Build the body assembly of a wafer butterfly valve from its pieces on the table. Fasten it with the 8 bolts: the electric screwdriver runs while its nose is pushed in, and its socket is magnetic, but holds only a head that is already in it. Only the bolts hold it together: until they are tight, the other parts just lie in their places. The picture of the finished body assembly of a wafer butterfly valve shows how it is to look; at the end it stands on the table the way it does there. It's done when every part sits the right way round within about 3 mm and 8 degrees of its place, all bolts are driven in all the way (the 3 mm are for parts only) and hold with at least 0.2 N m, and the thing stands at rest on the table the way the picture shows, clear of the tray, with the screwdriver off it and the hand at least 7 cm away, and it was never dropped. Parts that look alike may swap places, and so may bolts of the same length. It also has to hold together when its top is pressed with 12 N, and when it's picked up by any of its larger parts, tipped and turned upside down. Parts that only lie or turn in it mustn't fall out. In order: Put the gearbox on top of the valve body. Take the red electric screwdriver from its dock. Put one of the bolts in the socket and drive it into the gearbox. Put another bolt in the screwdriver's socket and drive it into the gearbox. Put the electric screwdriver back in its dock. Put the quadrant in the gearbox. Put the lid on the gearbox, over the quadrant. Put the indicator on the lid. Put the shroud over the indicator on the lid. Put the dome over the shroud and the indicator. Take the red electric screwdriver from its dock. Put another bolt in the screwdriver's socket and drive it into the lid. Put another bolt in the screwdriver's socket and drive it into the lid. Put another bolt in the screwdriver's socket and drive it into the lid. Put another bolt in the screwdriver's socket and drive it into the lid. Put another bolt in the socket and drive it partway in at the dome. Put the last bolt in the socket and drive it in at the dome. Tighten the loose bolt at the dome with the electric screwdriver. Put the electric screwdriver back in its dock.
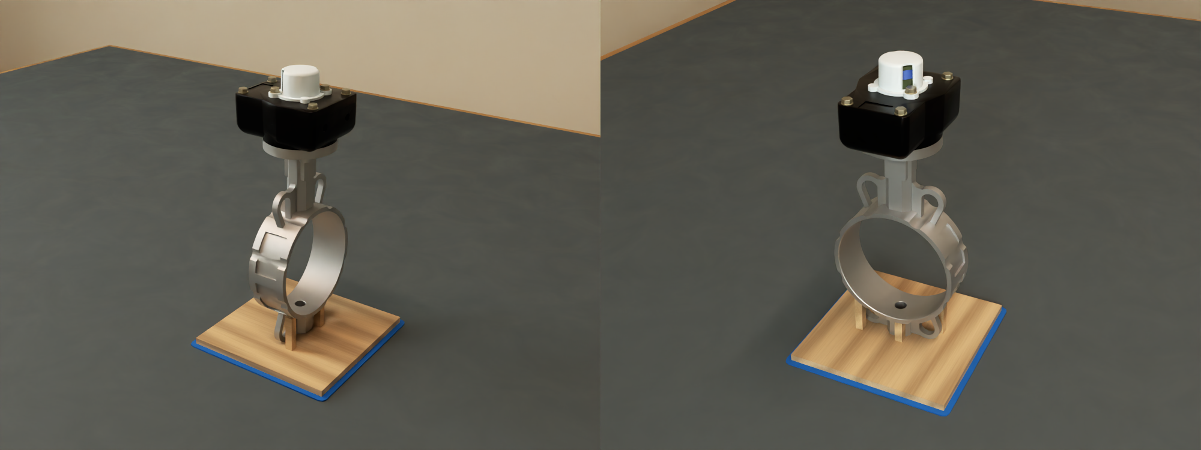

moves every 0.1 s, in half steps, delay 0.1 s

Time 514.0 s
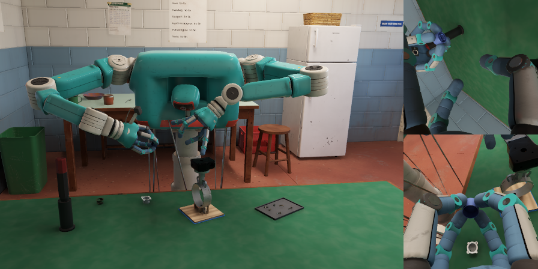C515 R459591538577545545491577437017t500485623i515500622m500515622r485500622e362552559 L486586538428566480544566561032t500523623i590500614m500478623r404500608e595539560

Ri498501499r502501499
Ri498501499r502501499
Ri498501500r502501499
Ri498501500r502501499
Rr502501499
Ri498501499r502501499
Ri497501499r502501500
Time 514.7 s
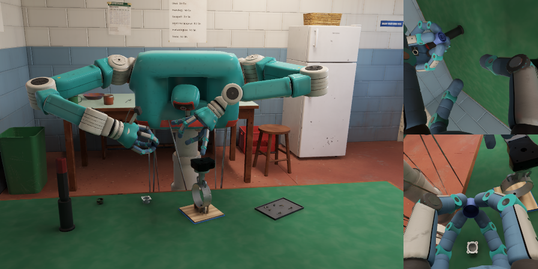C515 R459591538577545545491577437017t500485623i515500623m500515622r485500622e362552559 L486586538428566480544566561032t500523623i590500614m500478623r404500608e595539560

Ri497501499r502501500
Ri498501499r502501499
Ri498501499r502501499
Ri498501499r502501499
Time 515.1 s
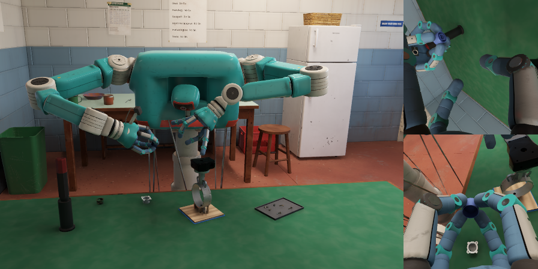C515 R459591538577545545491577437017t500485623i515500623m500515622r485500622e362552559 L486586538428566480544566561032t500523623i590500614m500478623r404500608e595539560

Ri498501499r502501499
Ri498501499r502501499
Ri498501499r502501499
Ri498501499r502501499
Ri498501499r502501499
Ri498501499r502501499
Ri498501499r502501499
Ri498501499r502501499
Ri498501499r502501499
Ri498501499r502501499
Ri498501499r502501499
Ri498501499r502501500
Ri498501499r502501500
Ri498501499r502501499
Ri498501499r502501499
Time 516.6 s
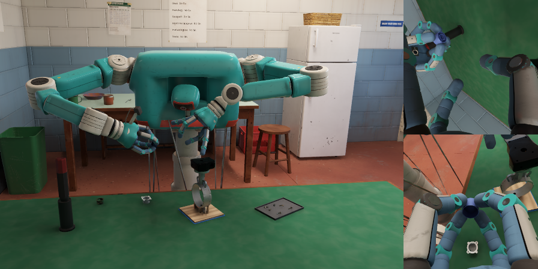C515 R459591538577545545491577437017t500485623i515500622m500515622r485500623e362552559 L486586538428566480544566561032t500523623i590500614m500478623r404500608e595539560

Ri498501499r502501499
Ri498501499r502501499
Ri498501499r502501499
Ri498501499r502501499
Ri498501499r502501499
Ri498501499r502501499
Ri498501499r502501499
Ri498501499r502501499
Ri498501499r502501499
Ri498501499r502501499
Ri498501499r502501499
Ri498501500r502501500
Ri498501500r502501500
Ri498501499r502501499
Ri497501499r502501499
Ri497501499r502501499
Ri498501499r502501499
Ri498501499r502501499
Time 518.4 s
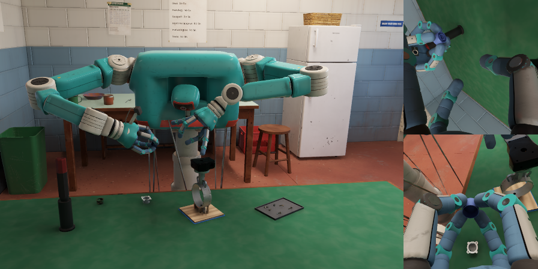C515 R459591538577545545491577437017t500485623i515500623m500515622r485500622e362552559 L486586538428566480544566561032t500523623i590500614m500478623r404500608e595539560

Ri498501499r502501499
Ri498501499r502501499
Ri498501499r502501499
Ri498501499r502501499
Ri498501499r502501499
Ri498501499r502501499
R512496498495500507500i498501499r502501499e510482488 L515498503503496495500
R532494494487500519500i498501499r502501499 L536498508508490488500
R546492494483498527500i498501499r502501499 L557498510511484484500
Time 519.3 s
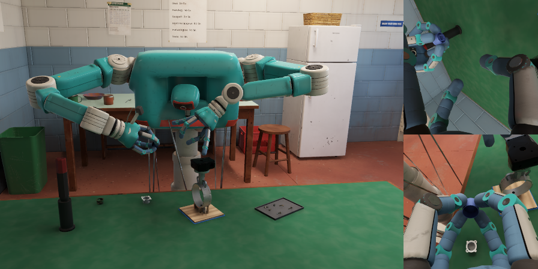C515 R461591537575549544488575435017t500485623i515500622m500515622r485500622e363551558 L488586538430568480544564563032t500523623i590500614m500478623r404500608e595538561

R548496496483498529500i498501499m501497499r502501499 L568500514515482479500
R548496494481500532500i498501499m501497499r502501499 L571500514516480477500
R546496494481500532500i498501499m501497499r502501499 L571500512516478477500e527458524
R547494492481498532500i498501499m501497499r502501499e566450460 L571498512516478477500
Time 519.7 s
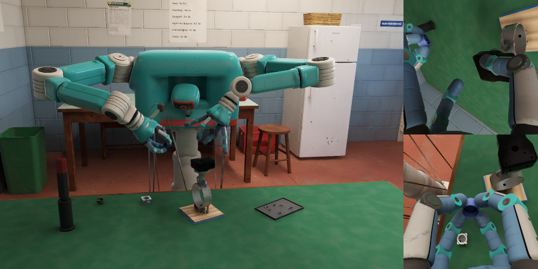C515 R471591536561570536473562426016t500485623i515500622m500515622r485500622e372542549 L502587541444580479543550575032t500523623i590500614m500478623r404500608e601532565

R551494491481498532500i498501500m501497499r502501500 L571498514516480477500
R553492491481498530500i498501500m501497499r502501500 L571496514514480477500
R552498495481498530500i497501499m501497499r502501499 L575502513516480477500
R550496493481500530500i497501499m501497499r502501499 L573500511516480477500
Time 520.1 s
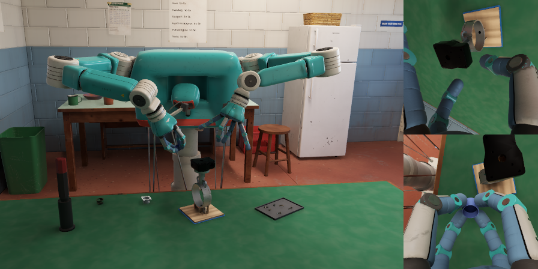C515 R482591533540588525461541417016t500485623i515500623m500515623r485500623e393530539 L521588544464592482537531588032t500523623i590500614m500478623r404500608e608522572

R550496493481500532500i497501499m501497499r502501499 L570500514516478477500
R552496493481498532500i498501499m501497499r502501500 L568500514516478477500
R552494493481498530500i498501499m501497499r502501500 L569498512516480477500
R550496495481498530500i498501499m501497499r502501499e605464506 L571500510516480477500
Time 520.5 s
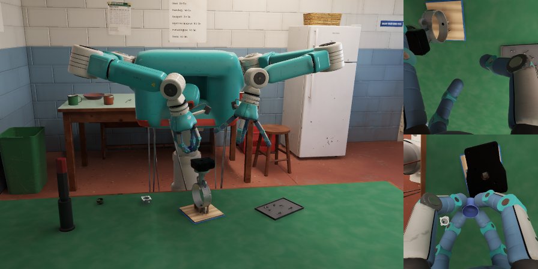C515 R493591531518598513455520413016t500485623i515500623m500514623r485500623e414522537 L536588546482598489526515595032t500523623i590500614m500478623r404500608e612519577

R548500498481498530500i498501499r502501499 L573502509516478477500
R536512500486498523500t500501500i498501499r502501499 L565502509515480479500e509488517
R520524498492500512500i498501499r502501499 L552498507511486484500
R504524499i498501499r502501499 L529496505506492489500
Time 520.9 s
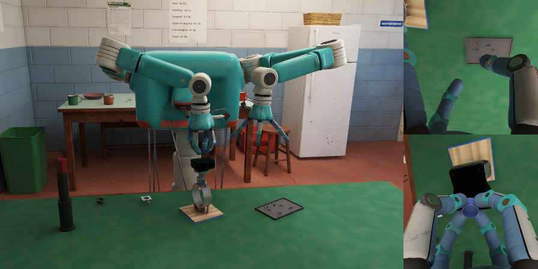C515 R500594530502600503454504411017t500485623i515500623m500514623r485500623e429519539 L549589548496600498515503599032t500523623i590500614m500478623r404500608e613517580

Ri498501499r502501499 L511496502
Ri498501499m501498499r502501499
Ri498501499m501498499r502501499
Ri498501499m501498499r502501499
Ri498501499r502501499
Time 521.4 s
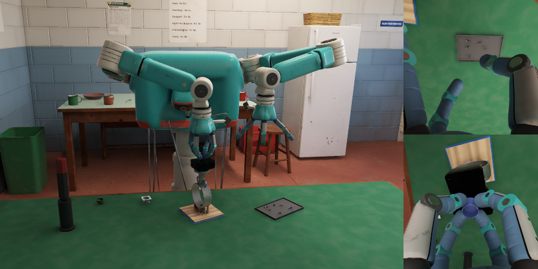C515 R500596530502600502454503411017t500485623i515500623m500514623r485500623e431521539 L552589548500600499512501599032t500523623i590500614m500478623r404500608e614517581

Ri498501499r502501499
Ri498501499r502501499
Ri498501499r502501499
Ri498501499r502501499
Ri498501499r502501499
Ri498501499r502501499
Ri498501499m501497499r502501499
Rm501497499r502501500
Rt500502499m501497499r502501500
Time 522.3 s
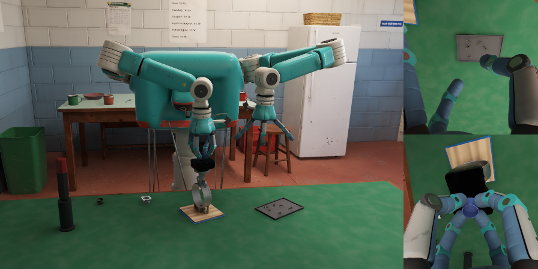C515 R500596530502600503454503411017t500485623i515500622m500514623r485500623e431521539 L552589548500600499512501599032t500523623i590500614m500478623r404500608e614517581

Rm501498499r502501500
Ri498501500m501498499r502501499
Ri498501499r502501498
Rt500501499i498501499r502501498
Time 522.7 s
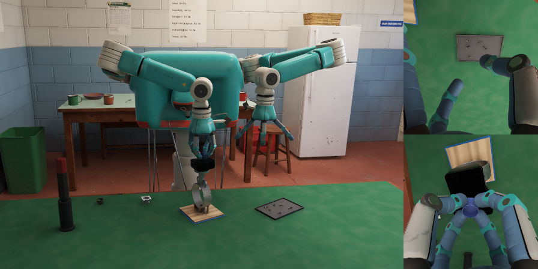C515 R500596530502600503454503411016t500485623i515500623m500515623r485500623e431521539 L552589548500600499512501599032t500523623i590500614m500478623r404500608e614517581

Ri498501499m501497498r502501499
Ri498501499m501497498r502501499
Rm501497499r502501500
Ri498501499m501498499r502501499
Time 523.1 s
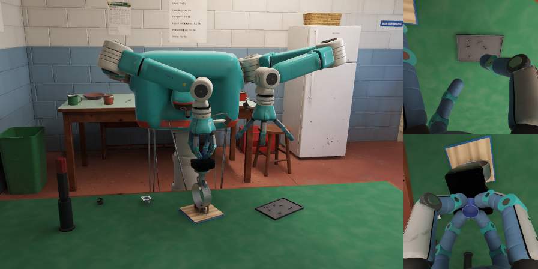C515 R500596530502600503454503411016t500485623i515500623m500514622r485500622e431521539 L552589548500600499512501599032t500523623i590500614m500478623r404500608e614517581

Ri498501499m501498499r502501499
Rm501498499r502501499
Rm501498499r502501499
Rm501498499r502501499
Rm501498499r502501499
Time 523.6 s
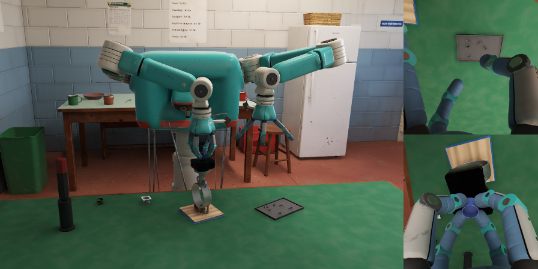C515 R500596530502600503454503411017t500485623i515500622m500514622r485500622e431521539 L552589548500600499512501599032t500523623i590500614m500478623r404500608e614517581

Rm501498499r502501499
Rm501498499r502501499
Rm501497499r502501499
Rm501497499r502501499
Rm501498499r502501499
Rm501498499r502501499
Rm501498499r502501499
Rm501498499r502501499
Rm501498499r502501499
Rm501498499r502501499
Rm501497499r502501499
Rm501497499r502501499
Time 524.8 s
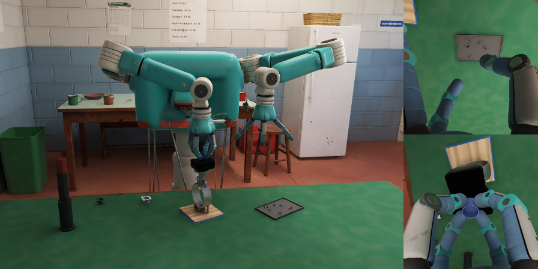C515 R500596530502600503454503411017t500485622i515500622m500514622r485500622e431521539 L552589548500600499512501599032t500523623i590500614m500478623r404500608e614517581

Rm501497499r502501499
Rm501498499r502501500
Rm501498499r502501500
Rm501498499r502501499
Rm501498499r502501499
Ri498501500m501498499r502501499
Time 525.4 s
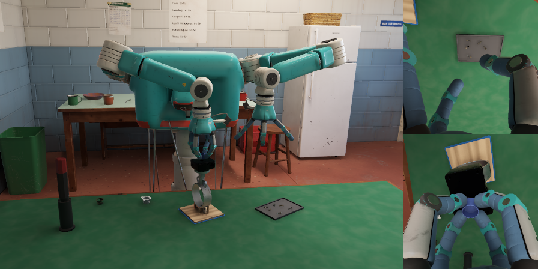C515 R500596530502600503454503411017t500485622i515500622m500514622r485500622e431521539 L552589548500600499512501599032t500523623i590500614m500478623r404500608e614517581

Rm501497499r502501499
Ri498501499m501497499r502501499
Ri498501499m501498499r502501499
Ri498501499m501498499r502501500
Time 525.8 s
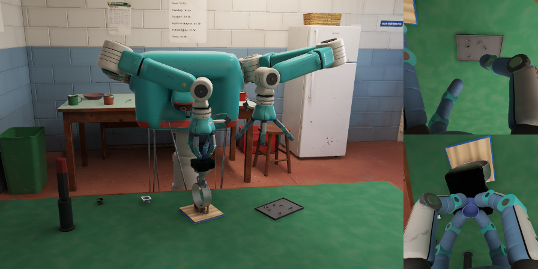C515 R500596530502600503454503411017t500485623i515500623m500514622r485500622e431521539 L552589548500600499512501599032t500523623i590500614m500478623r404500608e614517581

Ri498501499m501498499r502501499
Ri498501499m501498499r502501499
R498502502500500502500i498501499m501498499r502501499
R496506503501500504500i498501499m501498499r502501499
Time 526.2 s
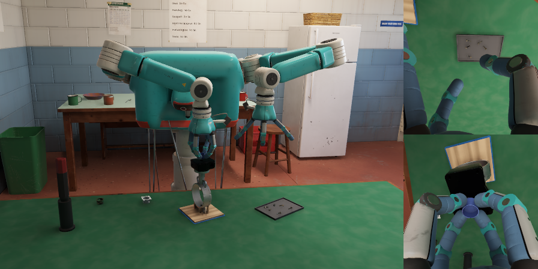C515 R500596530502600503454503411017t500485622i515500623m500514622r485500622e431521539 L552589548500600499512501599032t500523623i590500614m500478623r404500608e614517581

R496508503i498501499m501498499r502501499
R497506505i498501499m501498499r502501499
R499504504i498501499m501498499r502501499
Ri498501499m501498499r502501499
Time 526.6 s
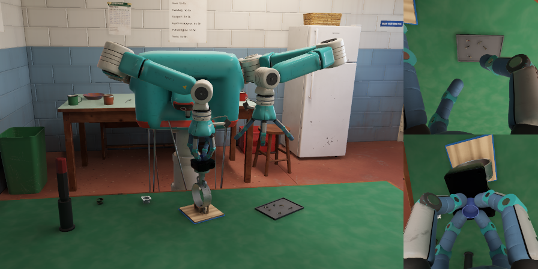C515 R499599530500600503454503411017t500485622i515500623m500515622r485500622e431522539 L552589548500600499512501599032t500523623i590500614m500478623r404500608e614517581

Ri498501499m501498499r502501499
Ri498501499m501498499r502501499
Ri498501499m501498499r502501499
Ri498501499m501498499r502501499
Ri498501500r502501500
Ri498501500r502501500
Ri498501499m501498499r502501499
Ri498501499m501498500r502501499
Ri498501499m501498500r502501499
Ri498501499m501498499r502501499
Ri498501499m501497499r502501499
Rm501497499r502501500
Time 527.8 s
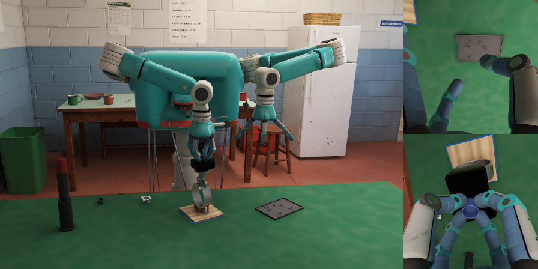C515 R499599530500600503454503411017t500485622i515500623m500515623r485500622e431522539 L552589548500600499512501599032t500523623i590500614m500478623r404500608e614517581

Ri498501499m501498499r502501499
Ri498501499m501498499r502501499
Rm501498499r502501499
Ri498501499m501498499r502501499
Ri498501499m501498499r502501499
Ri498501499m501498499r502501499
Ri498501499m501498499r502501499
Ri498501499m501498499r502501499
Ri498501499m501498499r502501499
Ri498501499m501498499r502501499
Ri498501499m501498499r502501499
Rm501498499r502501499
Rm501498499r502501499
Ri498501500r502501500
Ri498501500r502501500
Rm501498499r502501499
Ri498501499m501498499r502501499
Ri498501499m501498500r502501499
Ri498501499m501498499r502501499
Ri498501499m501498499r502501499
Ri498501499m501497499r502501499
Ri498501499m501498499r502501499
Ri498501499m501498499r502501499
Ri498501499m501498499r502501499
Ri498501499m501498499r502501499
Ri498501499m501498499r502501499
Ri498501499m501498499r502501499
Ri498501499m501498499r502501499
Ri498501499m501498499r502501499
Ri498501499m501498499r502501499
Ri498501499m501498499r502501499
Ri498501500m501498500r502501500
Ri498501500m501498500r502501500
Ri498501499m501498499r502501499
